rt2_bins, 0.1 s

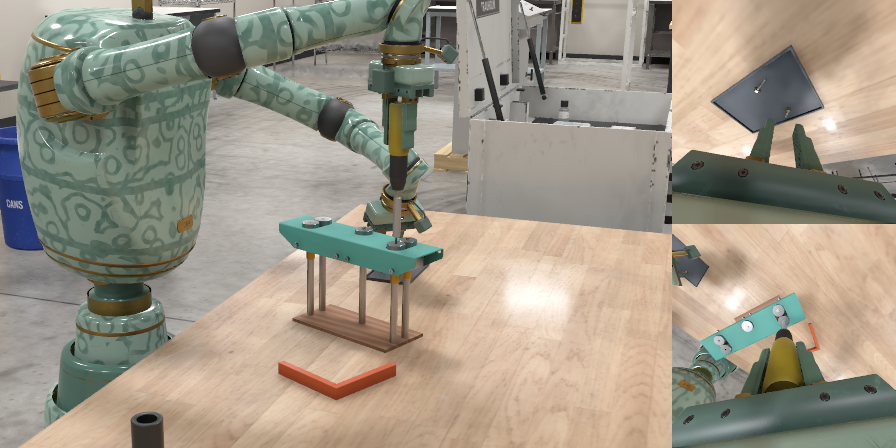R 604 -109 356, 0 0 -100, 82 -58 0, 34. L 475 258 50, -27 30 -91, -73 -68 0, 26. Base. Camera 1033 -1606 635, -32 91 -26, 94 34 1

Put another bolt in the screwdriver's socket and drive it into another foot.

0 128 128 128 128 128 128 199 128 128 128 128 128 128 194 128 128 128
